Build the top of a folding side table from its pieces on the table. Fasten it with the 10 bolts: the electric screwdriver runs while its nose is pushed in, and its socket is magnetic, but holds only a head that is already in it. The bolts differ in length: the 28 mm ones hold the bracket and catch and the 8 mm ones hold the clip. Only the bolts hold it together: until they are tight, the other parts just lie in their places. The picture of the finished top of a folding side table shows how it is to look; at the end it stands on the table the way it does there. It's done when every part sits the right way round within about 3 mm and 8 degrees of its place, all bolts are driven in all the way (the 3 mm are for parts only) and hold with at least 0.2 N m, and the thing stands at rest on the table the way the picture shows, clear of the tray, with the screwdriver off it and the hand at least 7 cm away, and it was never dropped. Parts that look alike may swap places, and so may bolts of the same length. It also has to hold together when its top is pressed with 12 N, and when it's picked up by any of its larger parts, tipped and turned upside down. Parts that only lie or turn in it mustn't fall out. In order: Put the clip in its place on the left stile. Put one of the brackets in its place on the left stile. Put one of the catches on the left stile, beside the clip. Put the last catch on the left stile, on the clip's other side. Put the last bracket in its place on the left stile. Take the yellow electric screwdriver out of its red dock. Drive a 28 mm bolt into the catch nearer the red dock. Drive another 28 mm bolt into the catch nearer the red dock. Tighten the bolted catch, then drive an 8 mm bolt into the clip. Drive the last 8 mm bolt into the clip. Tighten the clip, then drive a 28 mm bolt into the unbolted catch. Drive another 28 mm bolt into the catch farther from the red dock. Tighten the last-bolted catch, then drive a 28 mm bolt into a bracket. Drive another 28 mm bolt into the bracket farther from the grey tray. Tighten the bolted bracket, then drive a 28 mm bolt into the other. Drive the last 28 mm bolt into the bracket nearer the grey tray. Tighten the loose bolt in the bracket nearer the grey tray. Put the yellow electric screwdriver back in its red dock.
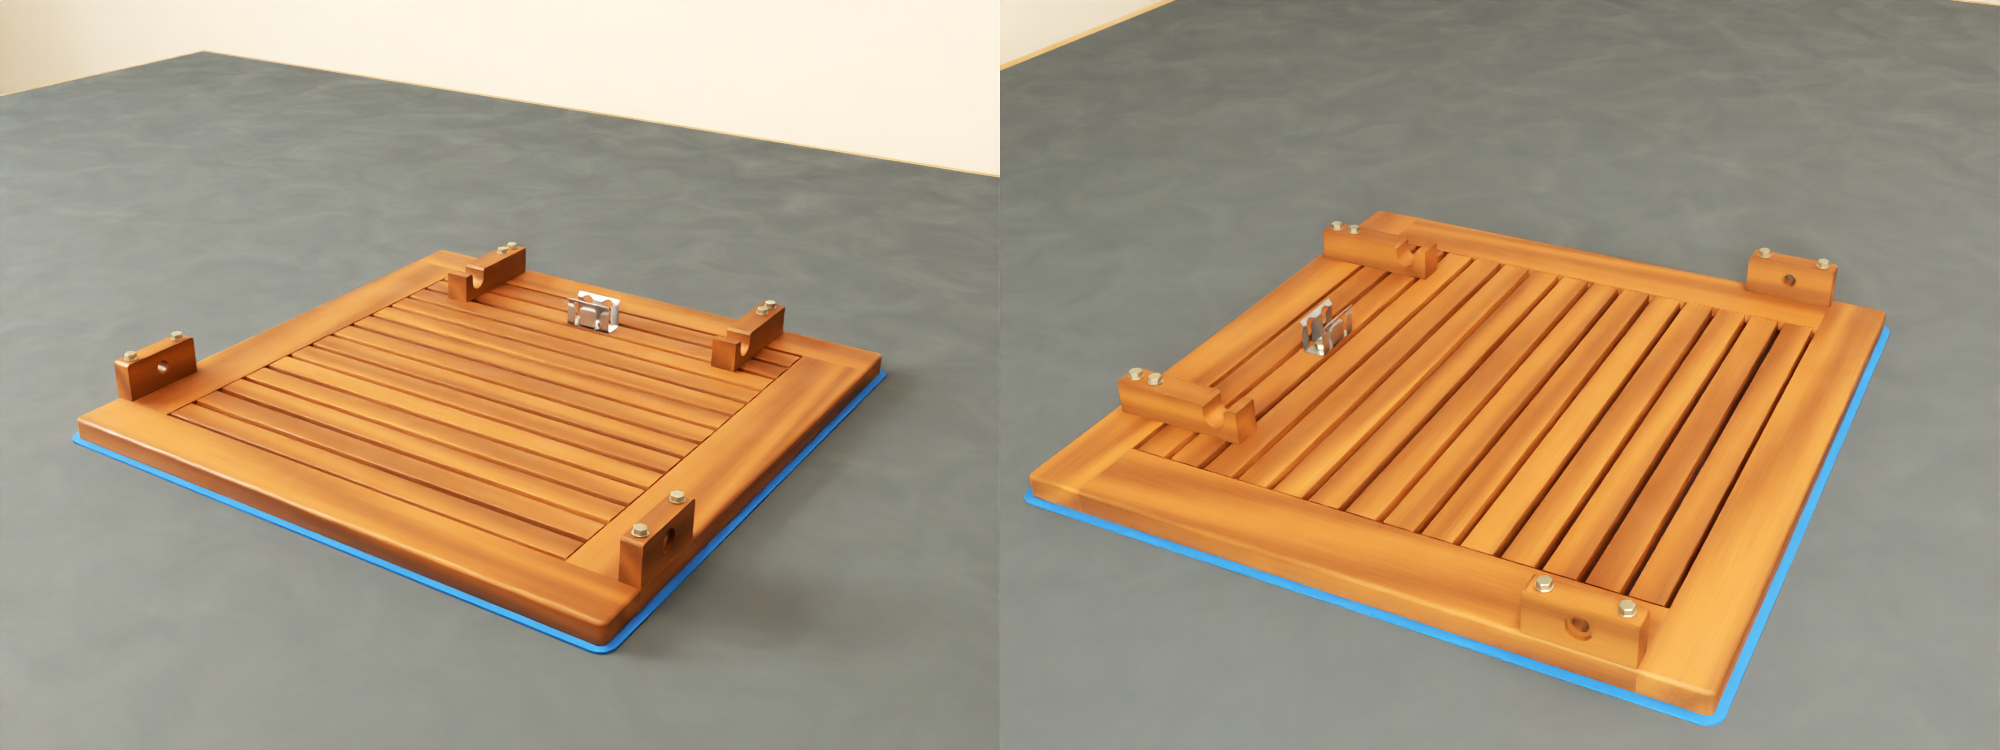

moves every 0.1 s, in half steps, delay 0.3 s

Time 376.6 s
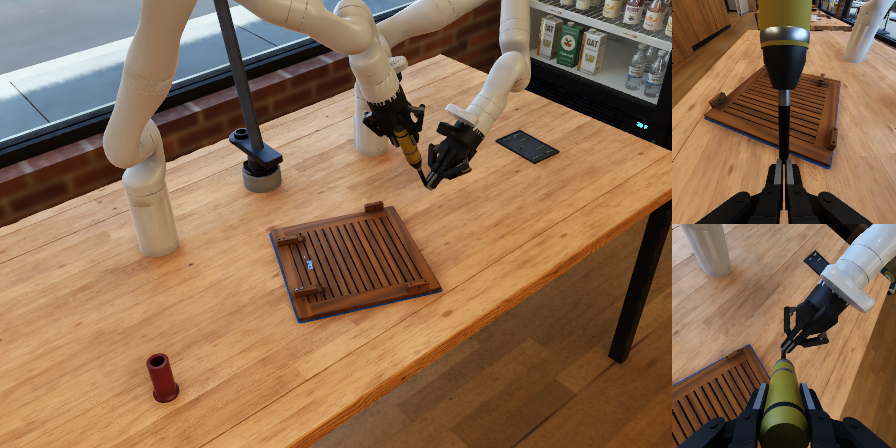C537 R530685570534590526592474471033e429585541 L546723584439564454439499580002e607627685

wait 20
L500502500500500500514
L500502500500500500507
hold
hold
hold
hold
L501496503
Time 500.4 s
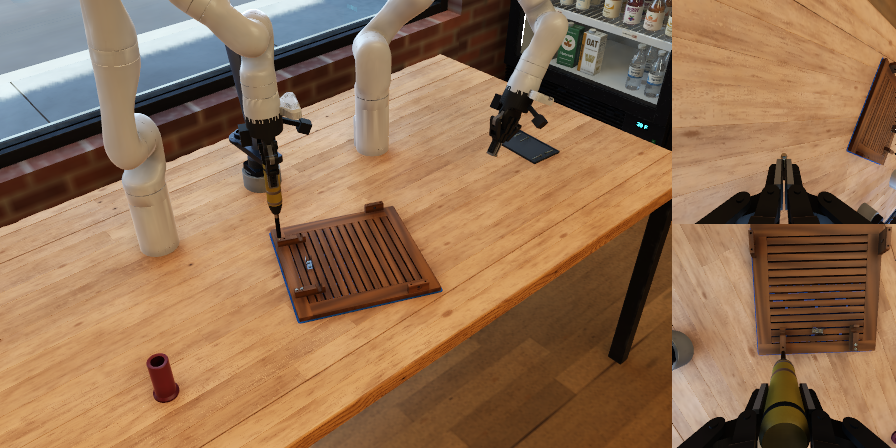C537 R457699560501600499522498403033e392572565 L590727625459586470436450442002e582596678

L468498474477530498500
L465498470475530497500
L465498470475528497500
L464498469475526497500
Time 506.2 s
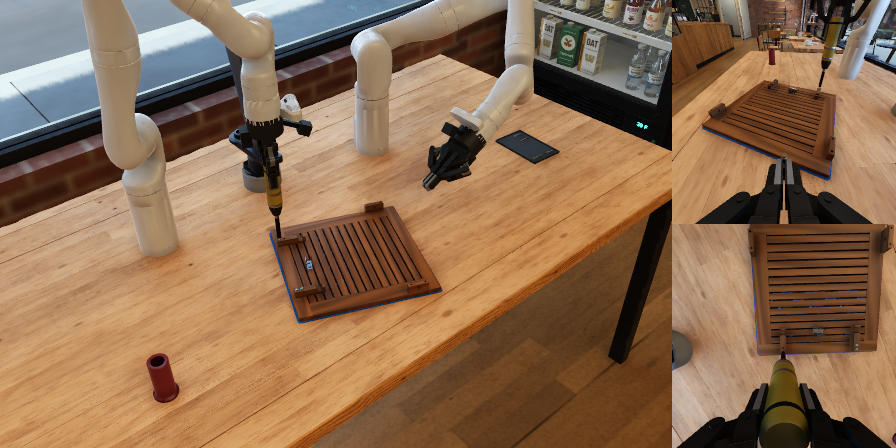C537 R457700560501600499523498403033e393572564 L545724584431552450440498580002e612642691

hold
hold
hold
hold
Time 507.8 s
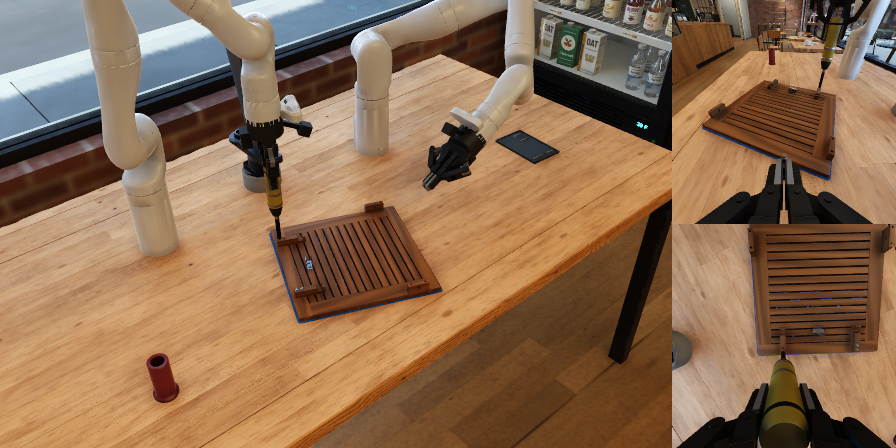C537 R457701559501600499522499403033e393572564 L545724584431552450440498580002e612642691

hold
hold
R500506500
hold
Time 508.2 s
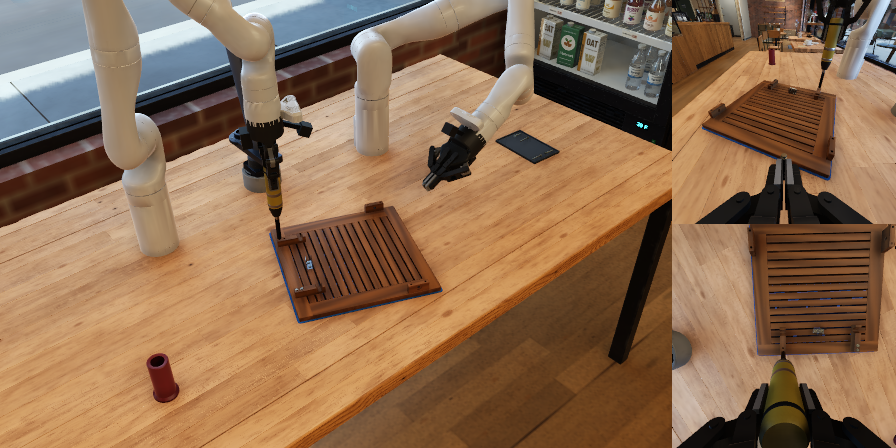C537 R457701559501600499523499403033e394572564 L545724584431552450440498580002e612642691

hold
hold
R498504499
R498502499
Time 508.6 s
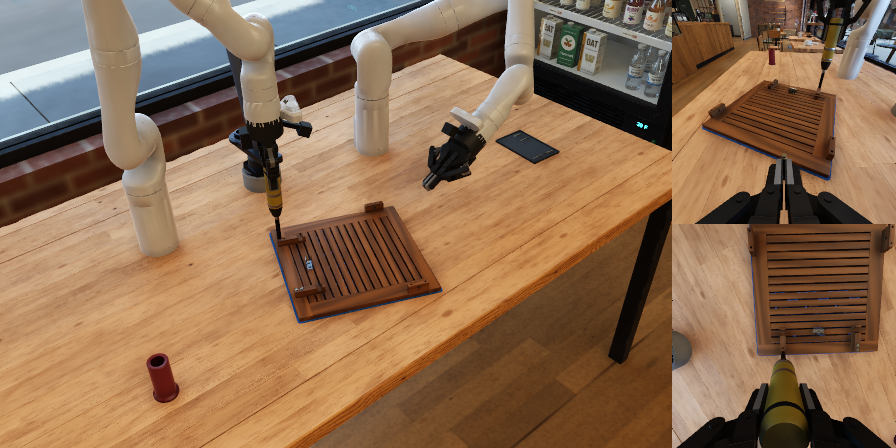C537 R457701559501600499522499403033e393572564 L545724584431552450440498580002e612642691

R498498499
R498498499
R498498499
hold
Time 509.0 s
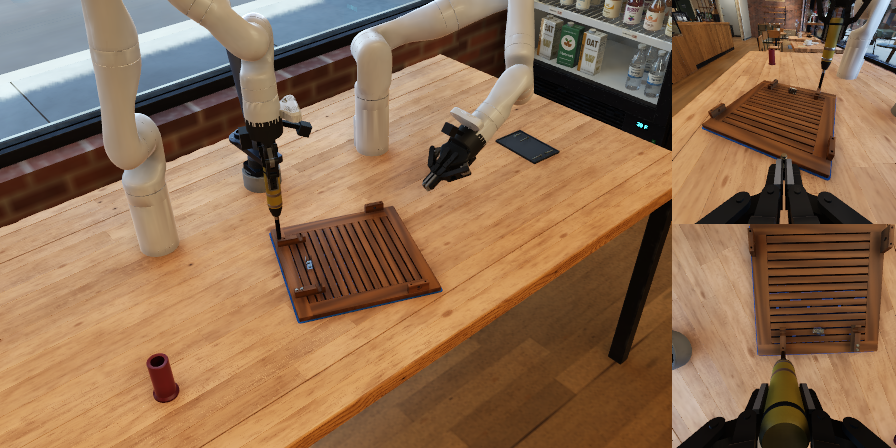C537 R456701559502600499522498403033e393572564 L545724584431552450440498580002e612642691

R500500500
hold
hold
hold
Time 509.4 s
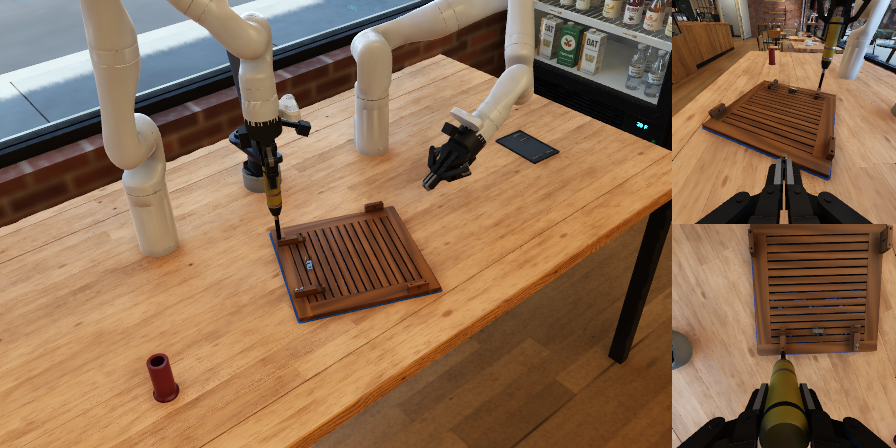C537 R456700559502600499522498403033e392572564 L545724584431552450440498580002e612642691

hold
hold
hold
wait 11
R500498500
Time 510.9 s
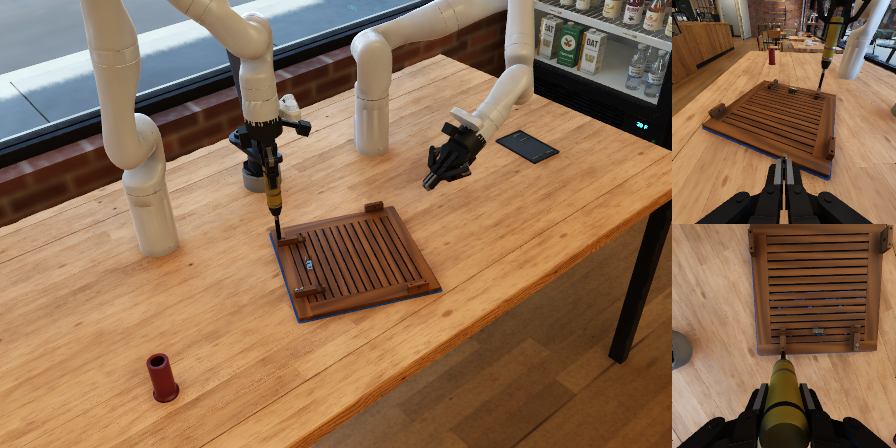C537 R456700559502600499522498403033e392572564 L545724584431552450440498580002e612642691

R500492500
R500480500
R501462503
R503452504
R505448503
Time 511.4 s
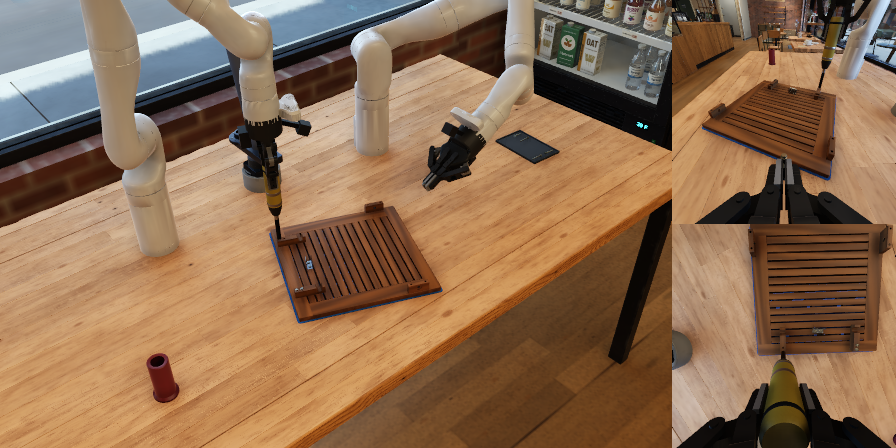C537 R456700560502600499522498403033e392572564 L545724584431552450440498580002e612642691

R514450502503500499500
R534456503504500495500
R556466507508500493500
R583476513510500489500
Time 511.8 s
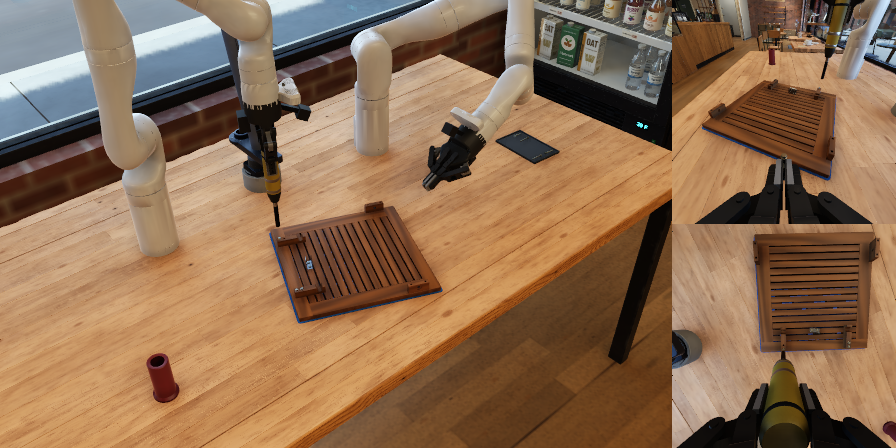C537 R457691560501600499523498403033e387572566 L545724584431552450440498580002e612642691

R598482518513500486500
R605488517514500485500
R608490511512500484500
R607486507512500484500
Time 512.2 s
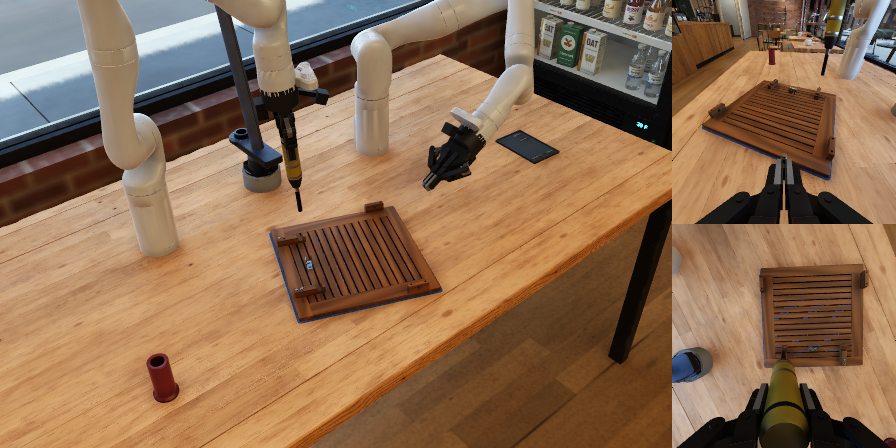C537 R468684562507600504523502403033e391572565 L545724584431552450440498580002e612641691

R608482510514500485500
R608484511515500483500
R607488513512500484500e557518469
R604490510512502484500
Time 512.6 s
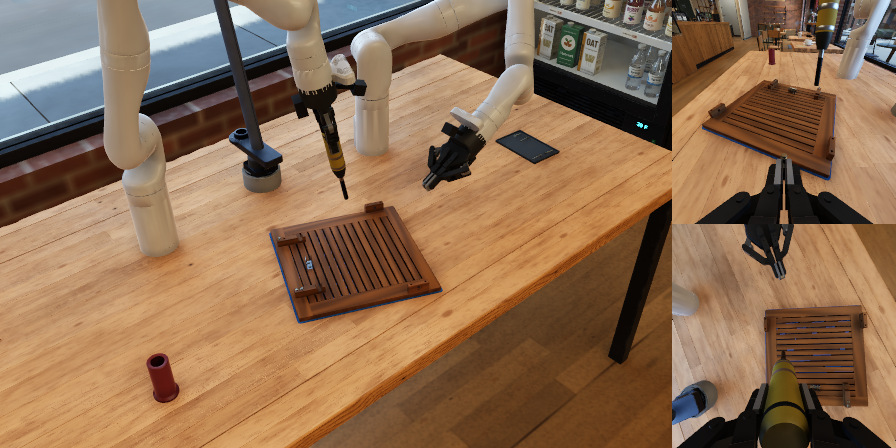C537 R490682564517598512523508403033e404574561 L545724584431552450440498580002e612641691

R598490509512502484500
R584496509510500487500
R565504513509500491500
R542512513505500494500
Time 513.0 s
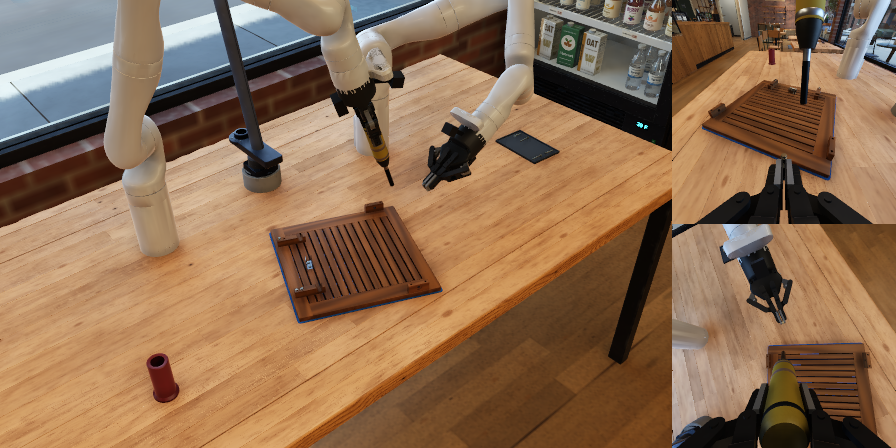C537 R514679567528593522524516404033e416578555 L545724584431552450440498580002e612641691

R523516511
R510512507
R503508504
R499502502501500498500 L500498500
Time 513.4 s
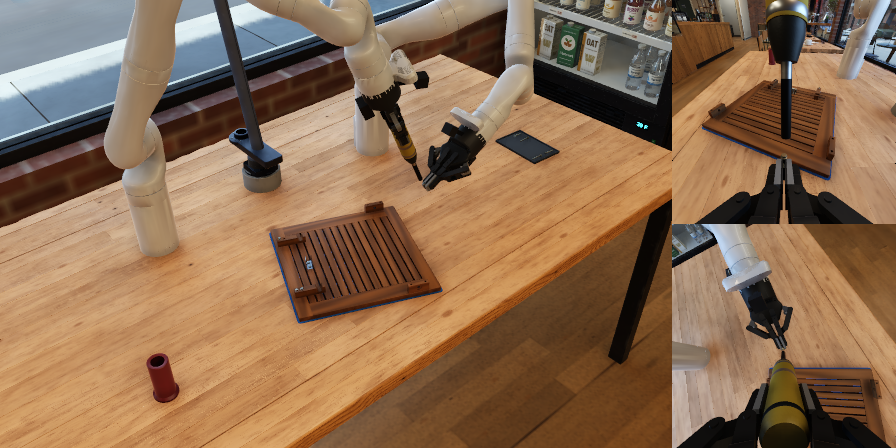C537 R527681569533590527525519405033e426582551 L545724584431552450440498580002e612641691

hold
hold
hold
hold
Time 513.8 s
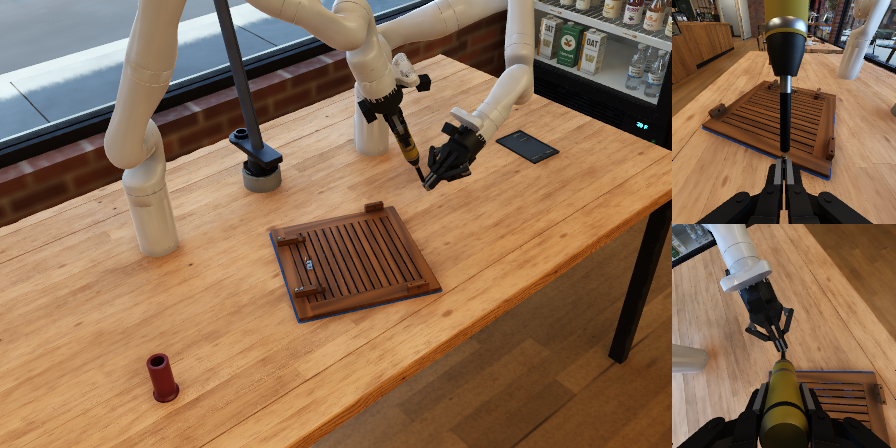C537 R528683570534590527525519405033e427582551 L545724584431552450440498580002e612642691

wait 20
R502500501
R502502501
R504504502
R504506502499496497500
R502506501495488496500
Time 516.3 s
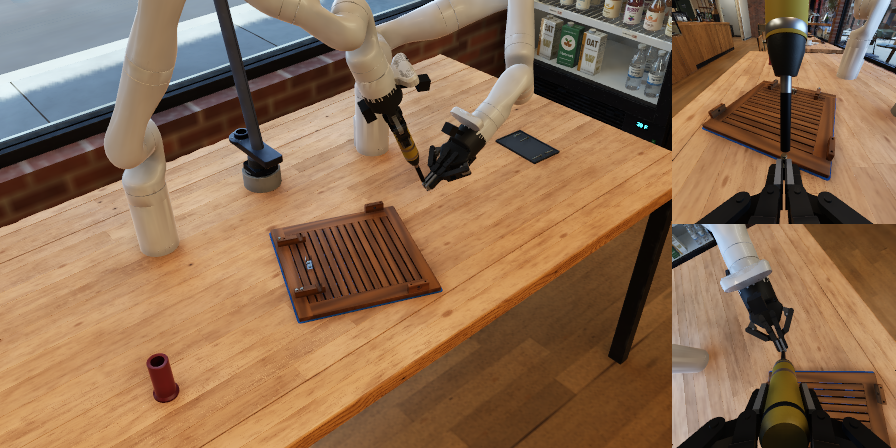C537 R528683570534590527525519405033e427582551 L545723584431552450440498580002e612641691

R500502500492480494500
R500500500491472491500
R502500501489468490500
R502498501489468490500
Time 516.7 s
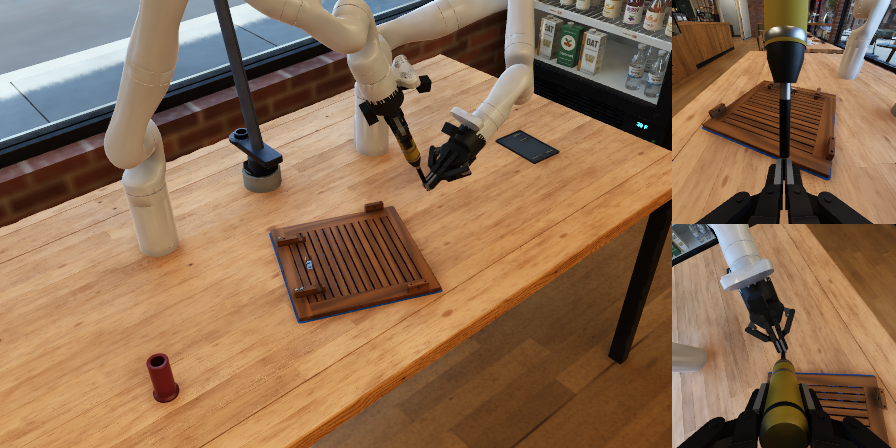C537 R528684570534590527528518406033e428583551 L545724584431552450440498580002e612641691

R500498500488468488500
R500498500488466488500
R502498501487466490500
R502498501489466490500
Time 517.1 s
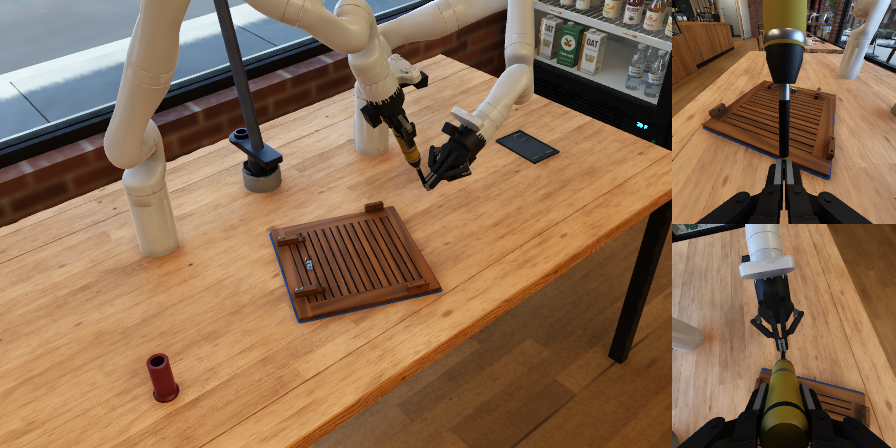C537 R529684570533590527550508414033e428583549 L545724584431552450440498580002e612641692

R501500498490468489500
R501500498490468489500
R502500501488468488500
R500500500488468488500
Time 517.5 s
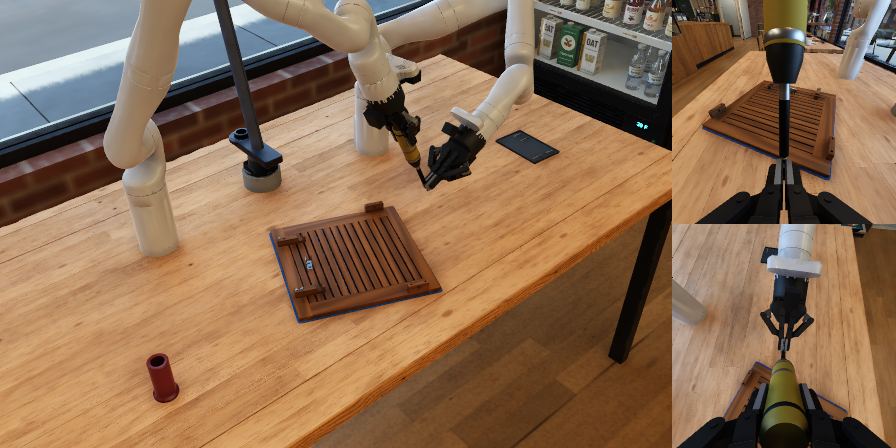C537 R529684570533590527570496428033e428584547 L545724584431552450440498580002e612641691

R500500500488466488500 L498500499
R502502501490468489500
R504502502489470490500
R504502502493478492500e503506484
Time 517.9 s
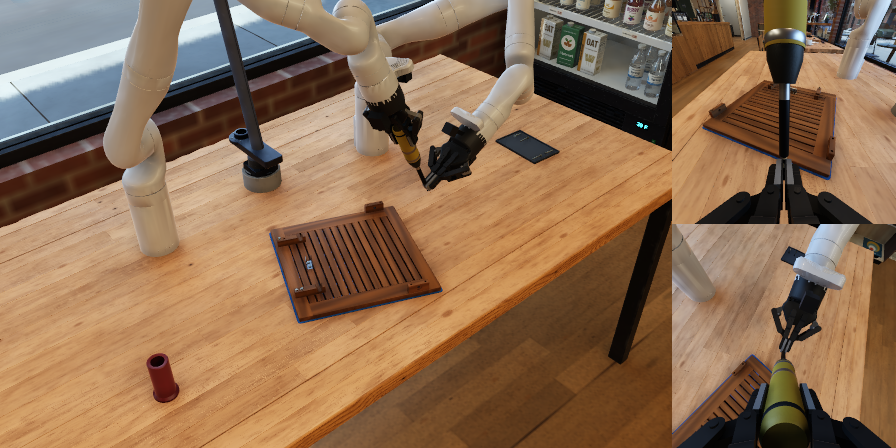C537 R529684570534590528582486445033e428584544 L545724584431552450440498580002e612641691

R502502501496488494500
R500504500500496496500
hold
hold
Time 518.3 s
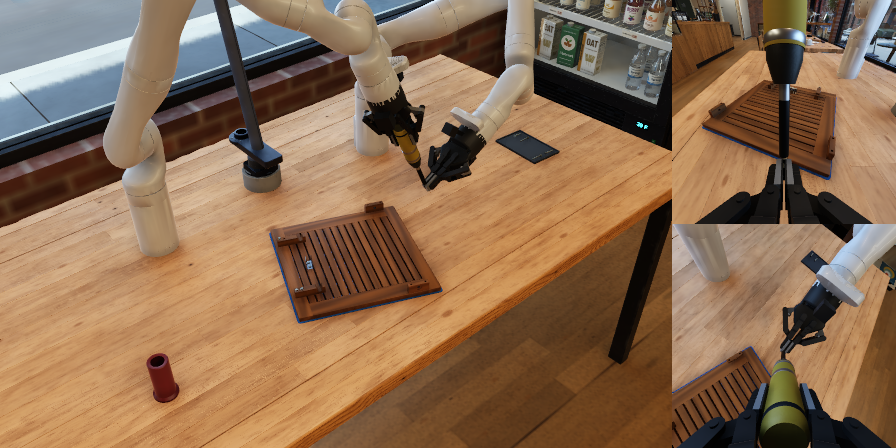C537 R529684570533590528591477467033e429585542 L545724584431553450440498580002e612641691

hold
hold
hold
hold
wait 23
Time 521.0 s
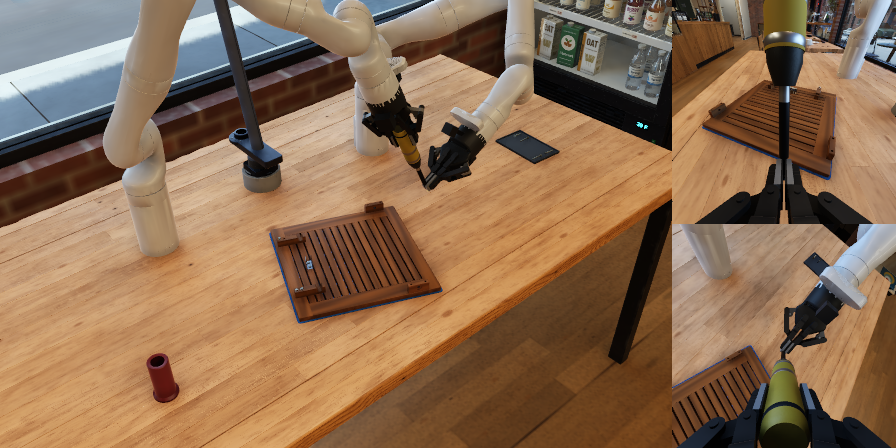C537 R529685570534590528592475470033e428585541 L545724584431553450440498580002e612641691

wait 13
L498500499500500500514
L498500499500500500507
hold
hold
hold
hold
R500496500 L502500501
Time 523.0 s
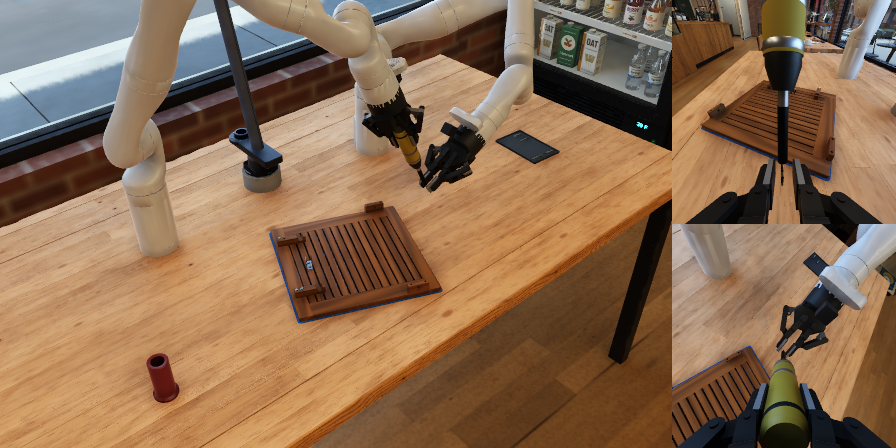C537 R530685570534590528592474470033e428585541 L545724584431553450440498580018e612641691

R498494499 L507496503
R495494497 L514490509
R485492495499500502500 L524482520
R470490493496500503500 L535480530501500498500
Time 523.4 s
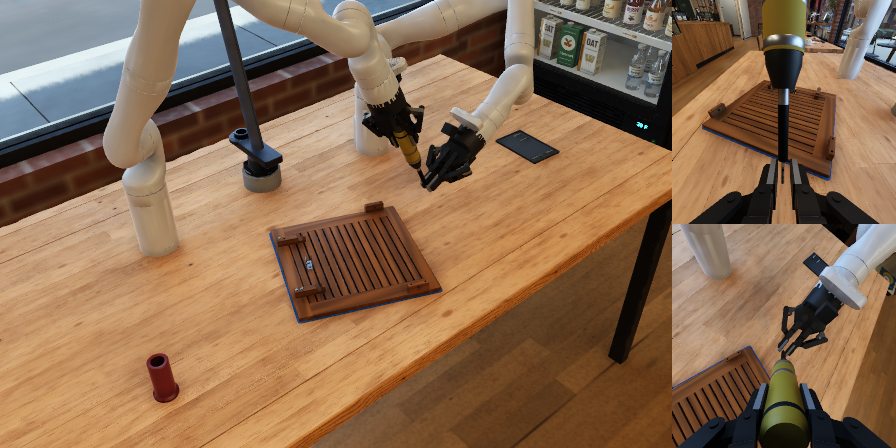C537 R529685570534590528592474470033e428585541 L545724584431553450440498580013e612641691

R451490492495500506500 L551486537504502495500
R431492492491500509500 L563494545507502490500
R416496491490500513500 L571504556512502484500
R409496490490500513500 L575512562515502478503
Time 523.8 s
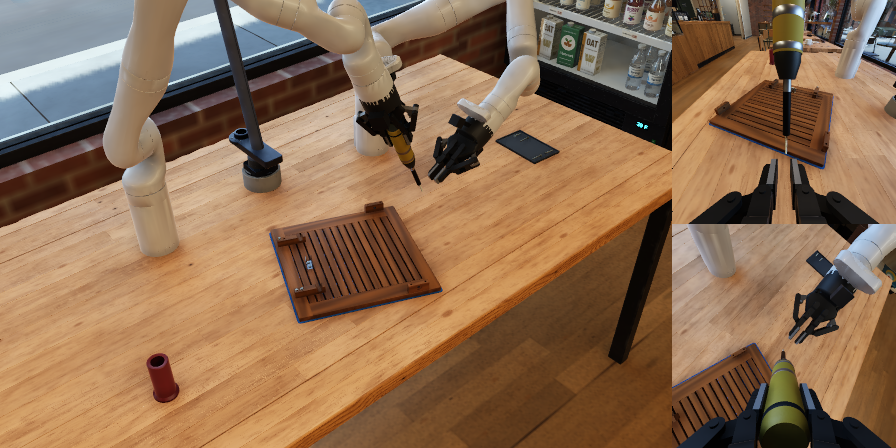C537 R525683569533591527592475470033e426584542 L551720589432554450440498580013e610638696

R405500486489500515500 L582516565517502477503
R403502485489498515500 L585520569518502475495
R402498487489498515500 L586524570519502474500
R400498486489500515500 L584526566519502474500
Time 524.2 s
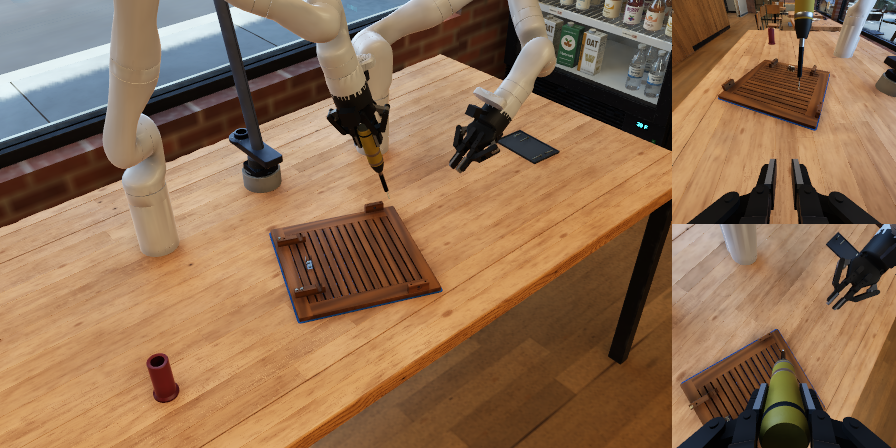C537 R507683567525595520594481472033e415579547 L566721600439565455440499580016e603629702

R400496486489500515500 L586526565519502474500
R402502482489500515500 L588524566519502474500
R404510483489500515500 L587518568521502475500
R409518486489500515500 L585510567521502475500
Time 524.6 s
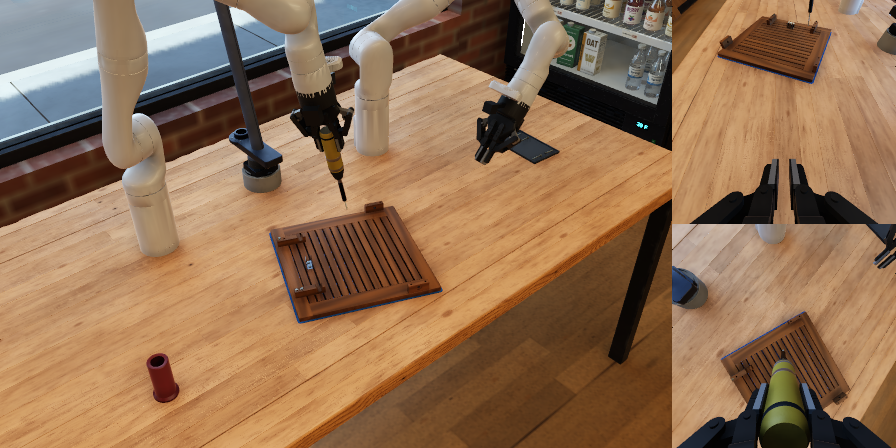C537 R487683564515598512596488473033e403574555 L584726615452580465441499581011e596619703

R424524488490500513500 L584508566519504474500
R444526493491500509500 L584508566519504474500
R466526497495500506500 L583510568521502475500
R483524499 L585508567521502475500
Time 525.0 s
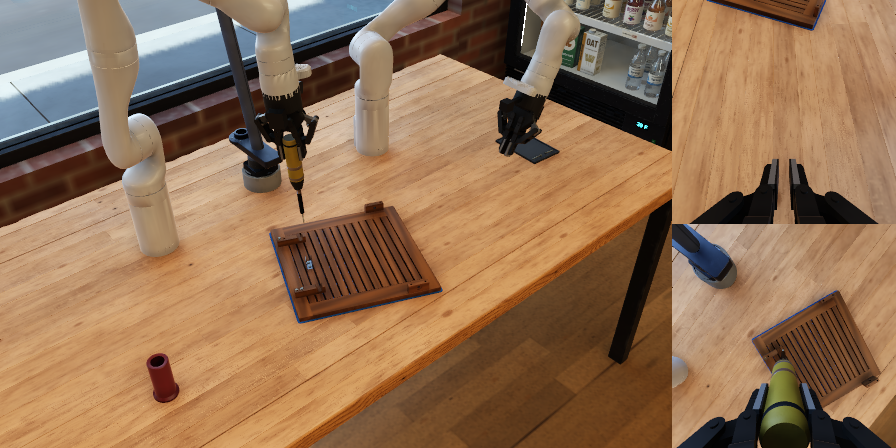C537 R468686561506600504596495474033e392572562 L602729629467591477442499581011e592612701

R496516498 L583512568518502475500
R498508499 L579516566518502475500
L569528559517502477500
L557536547516502481500
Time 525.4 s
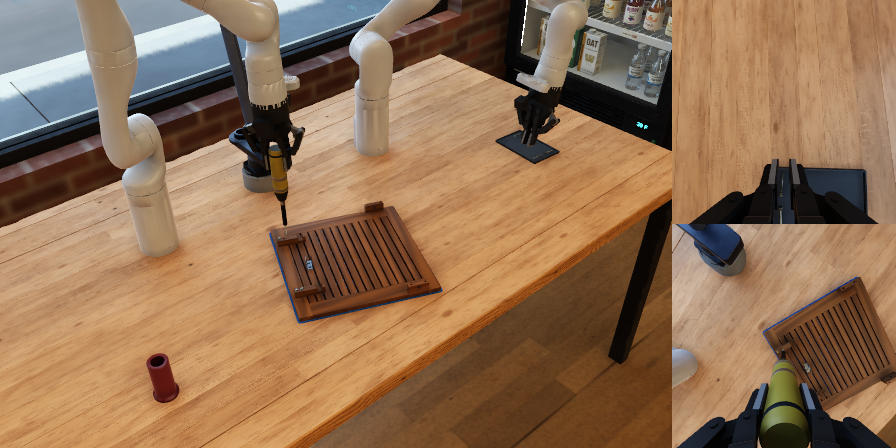C537 R461692560502600501597498474033e390572563 L619731643483598490443498582011e589608699

L538542531511502485500
L524538514507502490500
L512528503
L504516500
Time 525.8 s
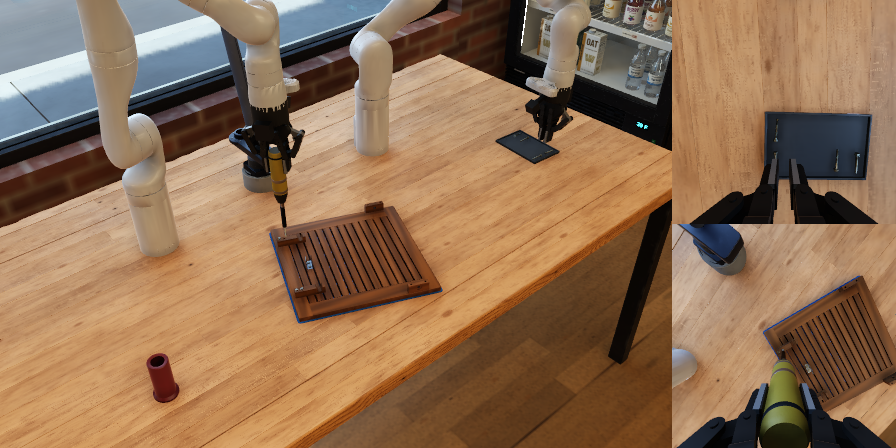C537 R461692560502600501597498474033e391572563 L633737655497600501444497582011e589607696

L500506500501500498500
hold
hold
hold
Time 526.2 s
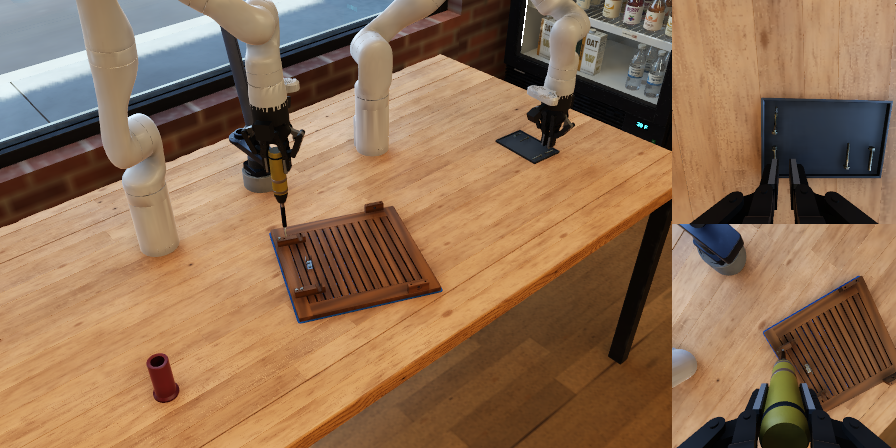C537 R461692560502600501597498474033e391572563 L635741656500600503444497583011e592609694

hold
hold
hold
hold
hold
